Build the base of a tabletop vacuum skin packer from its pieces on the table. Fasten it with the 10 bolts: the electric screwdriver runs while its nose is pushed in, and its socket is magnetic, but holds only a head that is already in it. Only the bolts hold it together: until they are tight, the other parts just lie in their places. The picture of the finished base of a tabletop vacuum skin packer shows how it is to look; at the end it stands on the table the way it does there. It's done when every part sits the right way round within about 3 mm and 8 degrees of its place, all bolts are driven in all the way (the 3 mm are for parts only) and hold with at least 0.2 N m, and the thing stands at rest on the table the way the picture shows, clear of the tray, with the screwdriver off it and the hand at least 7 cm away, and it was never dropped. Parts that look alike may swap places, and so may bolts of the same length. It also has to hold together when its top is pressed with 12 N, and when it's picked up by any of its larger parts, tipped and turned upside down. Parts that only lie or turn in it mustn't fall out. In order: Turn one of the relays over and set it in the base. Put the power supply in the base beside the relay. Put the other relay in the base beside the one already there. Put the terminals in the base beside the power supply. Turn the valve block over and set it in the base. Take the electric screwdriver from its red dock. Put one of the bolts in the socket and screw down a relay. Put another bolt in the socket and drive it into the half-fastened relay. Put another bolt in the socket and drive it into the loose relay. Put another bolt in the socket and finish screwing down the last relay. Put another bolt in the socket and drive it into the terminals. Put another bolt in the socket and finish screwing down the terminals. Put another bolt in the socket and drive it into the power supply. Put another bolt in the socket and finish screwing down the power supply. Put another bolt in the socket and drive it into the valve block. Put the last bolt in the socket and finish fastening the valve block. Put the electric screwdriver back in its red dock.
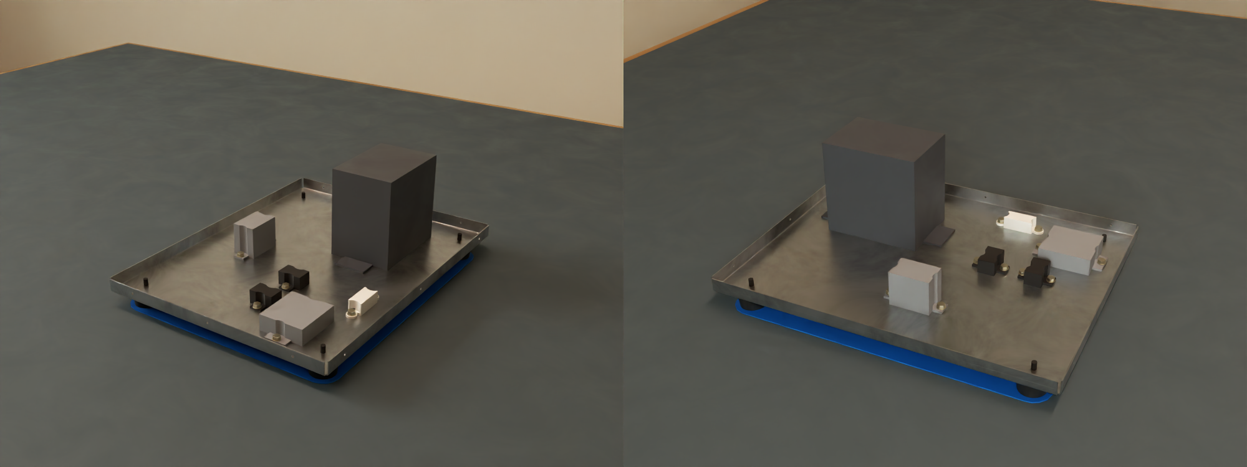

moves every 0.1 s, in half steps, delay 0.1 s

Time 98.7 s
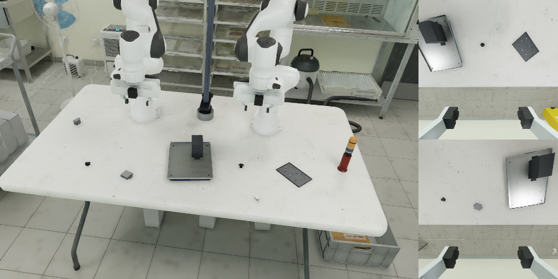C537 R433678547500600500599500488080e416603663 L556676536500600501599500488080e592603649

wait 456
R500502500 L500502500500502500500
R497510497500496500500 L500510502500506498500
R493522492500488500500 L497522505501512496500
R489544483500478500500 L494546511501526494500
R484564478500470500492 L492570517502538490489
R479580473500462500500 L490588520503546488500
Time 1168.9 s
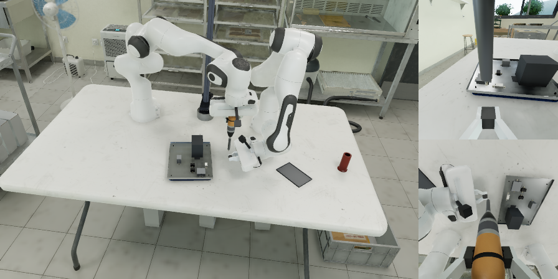C537 R533695545496599517401498488035e440629609 L534747545404522485485500599003e597622588

R487482505 L534490505
R469480510500498500500 L546482506500500500513
R445482517500496500500 L552470505
R424488523 L552466505500500500533
R409494525500496500500 L544470505
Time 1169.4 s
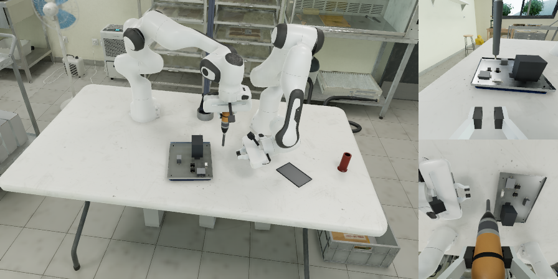C537 R521691548496599516401499486035e432620616 L545741546404522485485500599030e600617595

R400498528 L536474506500502500524
R398500527502496502500 L535472508
R400506526502496502500 L543464509
R403516524502496500500 L557454510
R408530521500496500500 L557454510
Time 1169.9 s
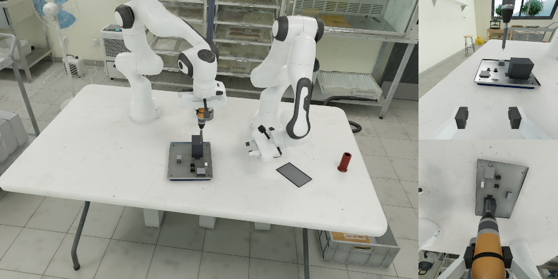C537 R495693556496598517402499481035e425608636 L557731549404522486485500599054e601611606

R418550521 L541468507
R428564519500498502500 L523482507
R435570517500498502500
R448564513
R467554509500498500500
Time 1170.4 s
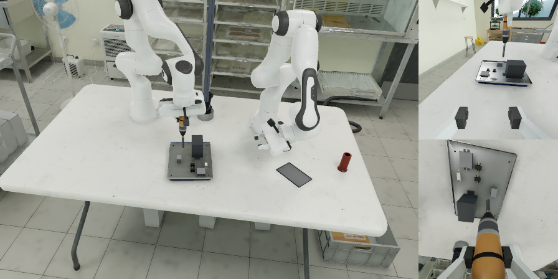C537 R476710560496598517402499479035e424606644 L564727550404522486485500599054e601609611

R483540504
R491524502
R498510502
hold
hold
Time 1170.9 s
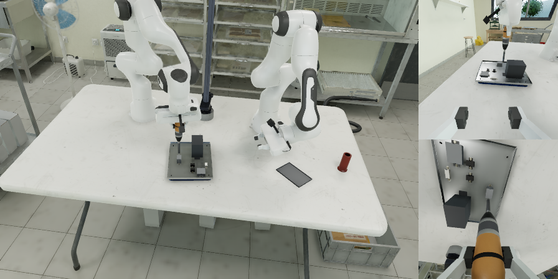C537 R474716561495598517402499478035e423606642 L563727550404522486485500599054e601609611

hold
hold
hold
hold
hold
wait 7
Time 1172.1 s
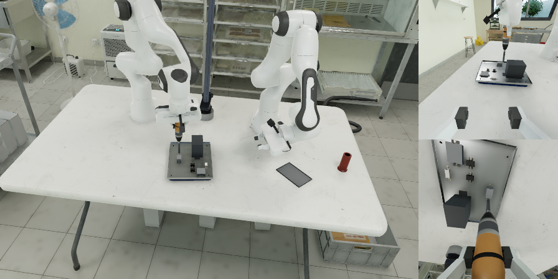C537 R474716561495598517402499478035e423606642 L563727550404522486485500599054e601609611

hold
hold
hold
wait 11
R500502500
R500506502
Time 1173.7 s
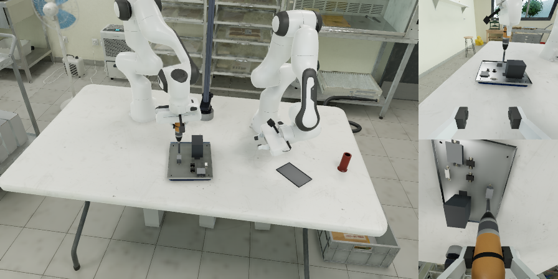C537 R474716561495598517402499478035e423606642 L563727550404522486485500599054e601609611

R499508504
R500508502
R500510500
R500510500
R500510500
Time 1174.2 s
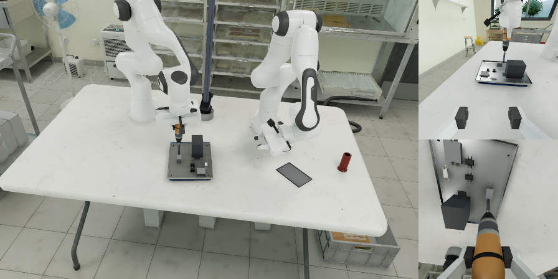C537 R474719562495598517402499478035e423606640 L563727550404522486485500599054e601609611

R500510498
R500510498
R500506498
R500502498
R500502500
